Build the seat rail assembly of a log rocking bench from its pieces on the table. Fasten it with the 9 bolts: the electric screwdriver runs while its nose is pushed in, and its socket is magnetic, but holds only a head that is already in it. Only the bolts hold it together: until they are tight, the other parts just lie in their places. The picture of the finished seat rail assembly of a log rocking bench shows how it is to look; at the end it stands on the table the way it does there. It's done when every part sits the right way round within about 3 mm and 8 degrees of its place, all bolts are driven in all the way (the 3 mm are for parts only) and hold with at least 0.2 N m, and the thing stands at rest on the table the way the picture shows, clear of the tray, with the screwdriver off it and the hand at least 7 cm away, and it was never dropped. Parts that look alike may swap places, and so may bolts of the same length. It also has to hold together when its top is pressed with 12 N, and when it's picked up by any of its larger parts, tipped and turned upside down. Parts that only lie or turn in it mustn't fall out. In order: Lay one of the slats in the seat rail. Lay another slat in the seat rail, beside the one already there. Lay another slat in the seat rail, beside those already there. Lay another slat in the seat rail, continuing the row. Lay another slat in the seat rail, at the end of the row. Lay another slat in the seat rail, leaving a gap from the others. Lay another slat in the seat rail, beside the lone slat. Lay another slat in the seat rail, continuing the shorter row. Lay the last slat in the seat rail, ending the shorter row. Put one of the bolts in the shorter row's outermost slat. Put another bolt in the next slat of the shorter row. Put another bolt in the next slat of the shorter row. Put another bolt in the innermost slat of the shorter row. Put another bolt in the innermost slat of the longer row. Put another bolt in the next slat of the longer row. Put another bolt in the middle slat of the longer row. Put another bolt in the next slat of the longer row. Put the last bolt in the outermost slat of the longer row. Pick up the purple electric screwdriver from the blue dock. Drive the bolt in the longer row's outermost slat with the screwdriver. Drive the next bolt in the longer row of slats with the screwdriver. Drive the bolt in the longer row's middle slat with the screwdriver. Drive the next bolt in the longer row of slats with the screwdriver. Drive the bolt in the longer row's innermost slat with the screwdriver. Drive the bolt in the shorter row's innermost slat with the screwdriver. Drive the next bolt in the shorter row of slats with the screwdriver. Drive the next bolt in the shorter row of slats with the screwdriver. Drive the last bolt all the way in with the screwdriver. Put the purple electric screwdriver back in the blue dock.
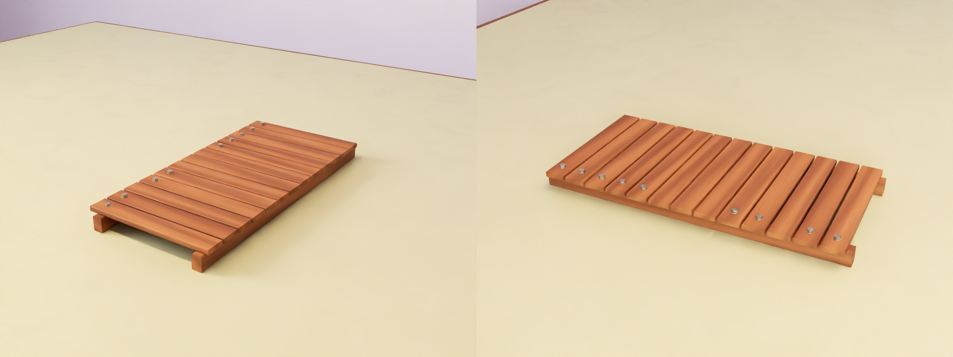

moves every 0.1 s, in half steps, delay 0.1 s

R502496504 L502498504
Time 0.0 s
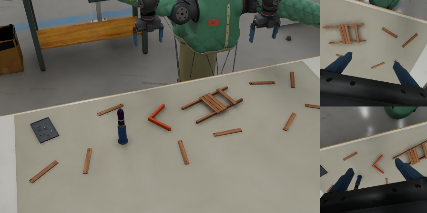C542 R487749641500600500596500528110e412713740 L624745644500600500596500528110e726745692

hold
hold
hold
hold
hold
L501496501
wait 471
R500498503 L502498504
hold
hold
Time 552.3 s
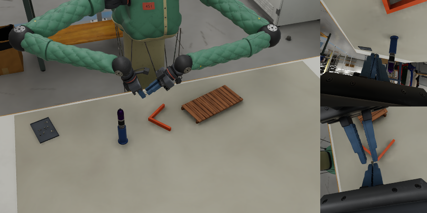C542 R482796598541590512528500404002e341736637 L486790600422558477528500404014e640755672

hold
hold
hold
hold
hold
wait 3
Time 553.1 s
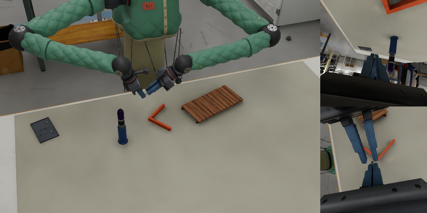C542 R482796599541590512528500404002e341736637 L486791600422558477528501404014e640755672

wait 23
L499498501
L496502499
L493506499
L492506500
L493502502
hold
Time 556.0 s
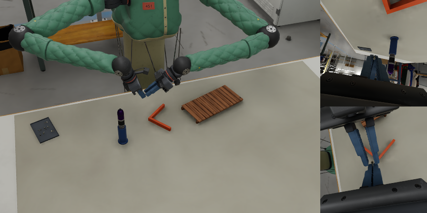C542 R482796599541590512528500404002e341736637 L484793599422558477528501404014e638756671

hold
L502496504499500501486
hold
L500498503500500500500
hold
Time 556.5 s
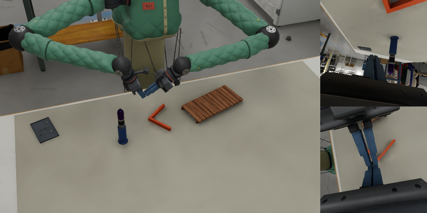C542 R482796599541590512528500404002e341736637 L484793599422558477528500404005e638757671

hold
R501496501500500500500
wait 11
R501496501499500499515
R501496501499500499508
hold
hold
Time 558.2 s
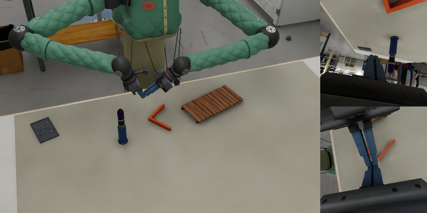C542 R482796599541590512528500404012e341736637 L484793599422558477528500404005e638757671

hold
hold
hold
R490486502500500503500 L517490508504498498500
R472470498 L542480514511494497500
R445472495497500506500 L571480520521484495500
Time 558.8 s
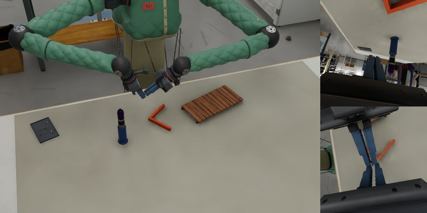C542 R481795598541590512528500404009e341736638 L485792600422559478529502404005e639756672

R415488494496498507500 L594494528534476490500
R397504496496496510500 L607508532539470487500e552464546
R390512498496498510500e450496557 L610516529541468486500
R388516497496498510500 L613520526542466484500e545466548
R394516496496496510500e458498557 L611520525540464483500
